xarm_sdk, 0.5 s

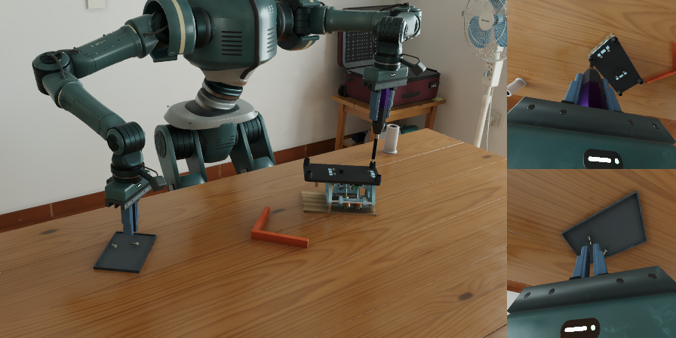R 383 -477 46, -1 0 -100, 58 -81 -1, 9. L 479 158 238, 0 0 -100, 0 -100 0, 32. Base. Camera 1435 -905 688, -74 53 -40, 57 82 4
right.set_servo_cartesian([383.1, -477.0, 45.8, -179.7, 0.2, 35.4])
right.set_gripper_position(66)
left.set_servo_cartesian([479.2, 158.3, 237.9, 179.8, 0.3, 0.1])
left.set_gripper_position(249)
base.move(0.0, 0.0, 0.0)

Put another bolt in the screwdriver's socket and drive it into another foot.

right.set_servo_cartesian([382.9, -476.8, 46.0, -179.7, 0.2, 35.4])
right.set_gripper_position(71)
left.set_servo_cartesian([479.4, 157.8, 231.1, 179.8, 0.2, 0.1])
left.set_gripper_position(1)
base.move(-0.1, 0.2, 0.0)
